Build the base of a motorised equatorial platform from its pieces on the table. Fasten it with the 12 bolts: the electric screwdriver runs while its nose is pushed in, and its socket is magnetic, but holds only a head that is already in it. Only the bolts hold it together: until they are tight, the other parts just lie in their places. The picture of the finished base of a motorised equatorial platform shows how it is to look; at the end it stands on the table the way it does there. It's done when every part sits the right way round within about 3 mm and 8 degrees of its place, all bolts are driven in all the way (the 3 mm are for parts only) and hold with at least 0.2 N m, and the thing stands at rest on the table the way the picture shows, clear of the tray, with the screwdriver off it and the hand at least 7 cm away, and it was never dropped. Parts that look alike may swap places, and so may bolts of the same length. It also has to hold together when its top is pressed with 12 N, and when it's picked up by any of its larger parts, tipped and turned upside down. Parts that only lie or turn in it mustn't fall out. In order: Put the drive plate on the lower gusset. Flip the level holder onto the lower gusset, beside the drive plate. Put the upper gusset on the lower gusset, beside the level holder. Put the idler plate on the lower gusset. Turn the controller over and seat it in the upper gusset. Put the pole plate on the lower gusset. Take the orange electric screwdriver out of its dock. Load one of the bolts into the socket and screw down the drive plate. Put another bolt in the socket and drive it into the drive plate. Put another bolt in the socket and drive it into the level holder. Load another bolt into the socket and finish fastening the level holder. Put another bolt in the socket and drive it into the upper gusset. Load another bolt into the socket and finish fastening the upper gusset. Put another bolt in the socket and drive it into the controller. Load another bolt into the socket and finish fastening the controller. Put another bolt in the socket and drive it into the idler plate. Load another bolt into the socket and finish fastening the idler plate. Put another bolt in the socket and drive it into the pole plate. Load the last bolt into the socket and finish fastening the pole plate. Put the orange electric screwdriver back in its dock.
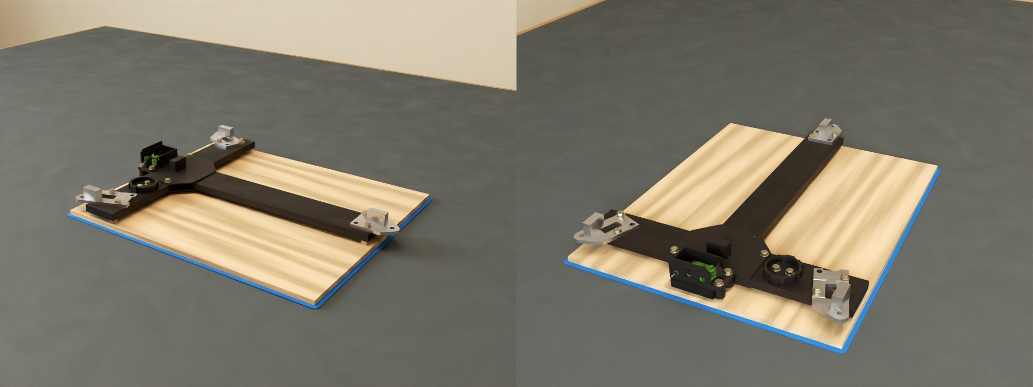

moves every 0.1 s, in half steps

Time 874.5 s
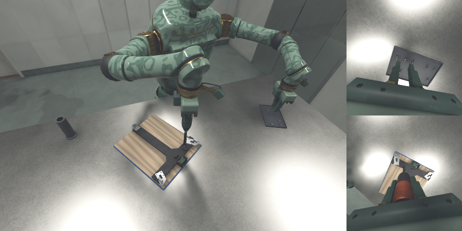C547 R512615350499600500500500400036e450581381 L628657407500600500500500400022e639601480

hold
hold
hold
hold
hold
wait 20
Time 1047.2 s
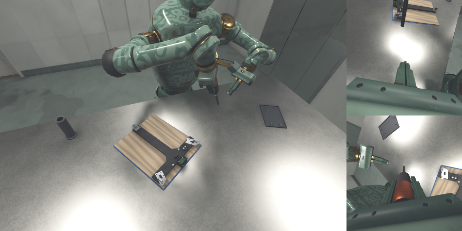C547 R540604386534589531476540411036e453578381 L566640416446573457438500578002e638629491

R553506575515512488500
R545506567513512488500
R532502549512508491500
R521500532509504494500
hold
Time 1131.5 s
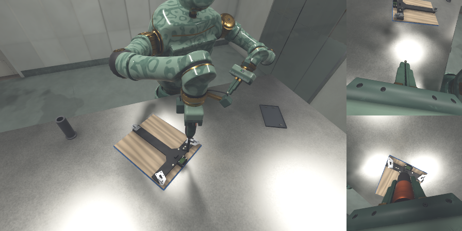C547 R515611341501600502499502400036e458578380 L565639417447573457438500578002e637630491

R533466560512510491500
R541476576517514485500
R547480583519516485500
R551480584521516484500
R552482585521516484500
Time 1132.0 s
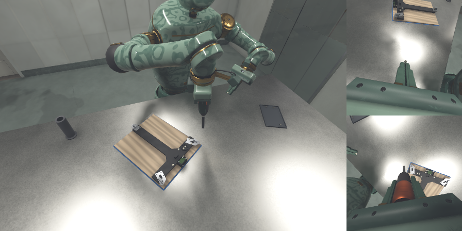C547 R527605362515598516486518403035e457573382 L566639417447573457438500578002e637630491

R551488588521516484500
R548492586520514482500
R550494586520514482500
R549496584521516484500
R548500585521516484500
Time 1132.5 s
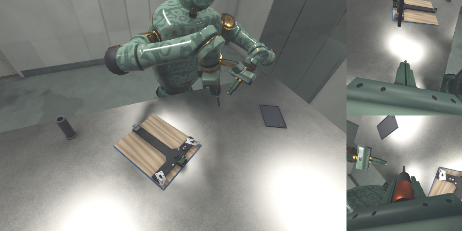C547 R541604385532590529477538410036e455575381 L566639417447573457438500578002e637630491

R543502582519514485500
R539504576517514485500
R533504562515512488500
R522502542512508491500e498506499
R512498522
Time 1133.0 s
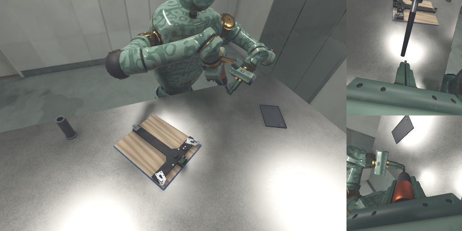C547 R550605400544582536473551419035e455579380 L566639417447573457438500578002e637631491

hold
hold
R499498502
hold
hold
R498498501499500498500
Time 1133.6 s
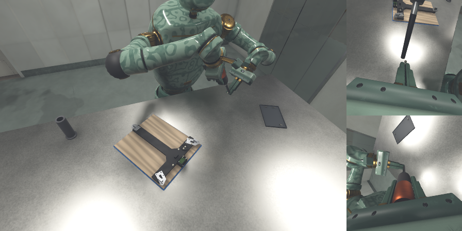C547 R550605401545582537473551419035e455579380 L566639417447573457438500578002e637631491

hold
hold
R501496502
hold
hold
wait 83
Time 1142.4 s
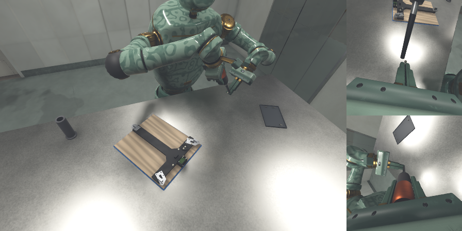C547 R550605401545581536473551419035e455579380 L566639417447573457438500578002e637631491

R497498505
R494502508
R492504510
R492504510
R496504509
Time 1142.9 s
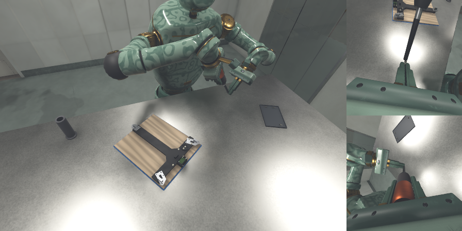C547 R549607403545581536473551419035e453579381 L566639417447573457438500578002e637631491

R502506508
R502504506
R499502504
R502500506
R503500505
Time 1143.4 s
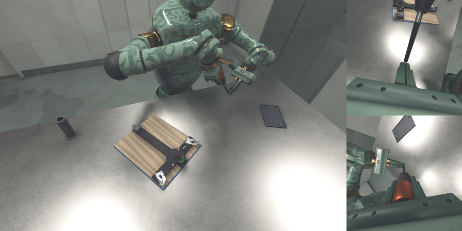C547 R550608404545582536473551418035e454580380 L566640417447573457438500578002e637631491

R505500503 L498494501
R504500501
R502502499
R498504501
R497502503
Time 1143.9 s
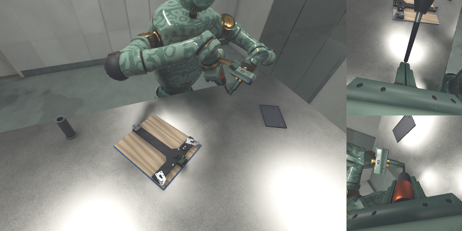C547 R550608403545581537473552419035e454580380 L566640417447573457438500578002e637630490

R497500505
R501500504495490495500
R503502503487476491500
R502502501479462483500
R502502501471448477500
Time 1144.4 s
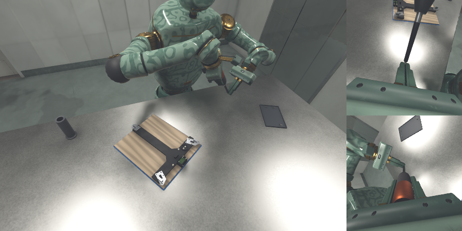C547 R549608403545581537497543410035e454582380 L566640417447573457438500578002e637630490

R501500502468442473500
R502500501467440471500
R502502501467440471500
R502502501467440471500
R502500501467440471500
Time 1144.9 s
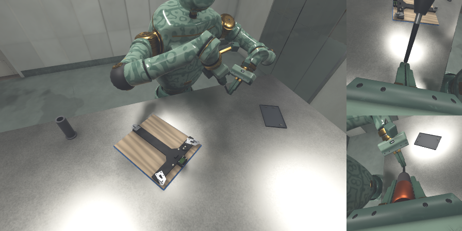C547 R549609403545581537555507417035e457589378 L566639417447573457438500578001e637630491

R502500501470444473500
R501500504489478489500
R499500504513524509500e493486504
R499498504527548522500
R499498504532556527500
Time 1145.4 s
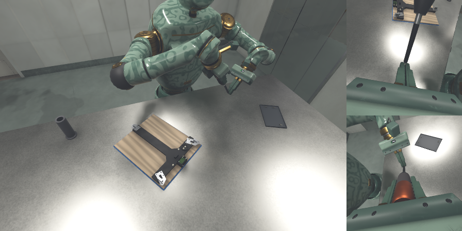C547 R549608403545581537548512413036e457589379 L566639417447573457438500578001e637630491

R501502504534560526500
R501500504533558524500
R499498504521536515500
R501498504505510505500
R501500502499498498500
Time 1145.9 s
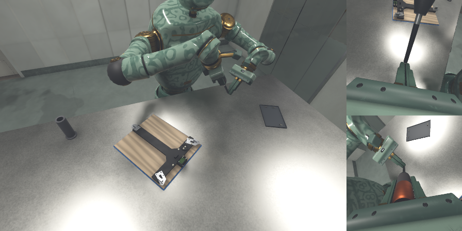C547 R550608404545581536515533407035e455585379 L566639417447573457438500578001e637630491

hold
hold
hold
hold
hold
hold
hold
hold
hold
hold
hold
R501498502500500500500
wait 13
R499500502
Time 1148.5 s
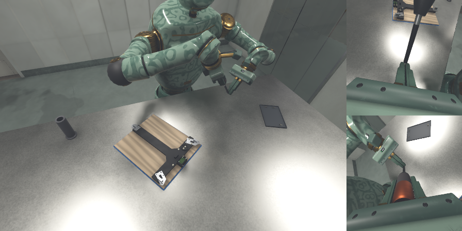C547 R549608403545581537516533407035e455585379 L566639417447573457438500578001e637630491

R497498503
hold
R501496504
R505496503
R504498501
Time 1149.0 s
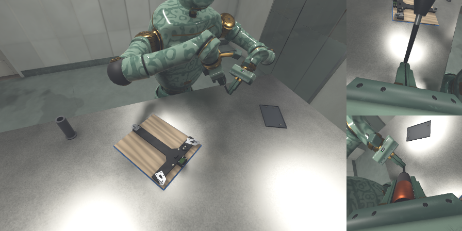C547 R550608404545582536516533407035e456585379 L566639417447573457438500578002e637630491

R500500500
R498500499
R498498501505510503500
R499498504511522510500
R502498506519536516500
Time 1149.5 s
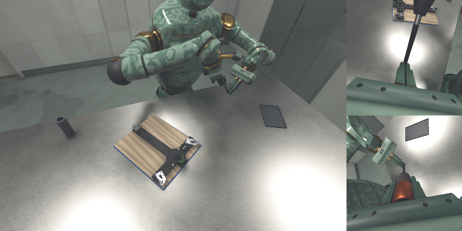C547 R549608403545581537507538408035e455584379 L566639417447573457438500578002e637630491

R501498504529550521500
R501498504534558526500
R501498504532558527500
R501498504532558527500
R499498504532560527500e494470508
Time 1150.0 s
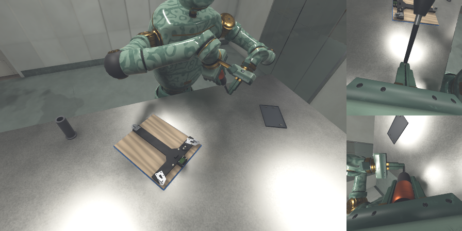C547 R550608404545581537452557433036e454578381 L566639417447573457438500578001e637630491

R499498502532558527500 Le499504498
R501498502531556525500
R499494504513524511500
R499500502489480490500
R501502498473452478500
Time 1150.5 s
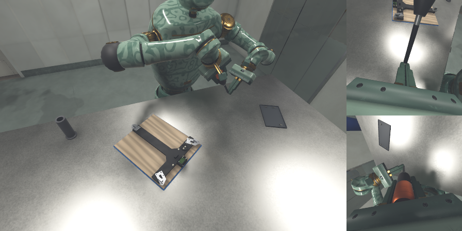C547 R550608404545581536429558459035e453574382 L566639417447573457438500578001e636631491

R500500500468442473500
R499498502468440473500
R499498502468442473500
R500500500478462481500
R501500502494488493500
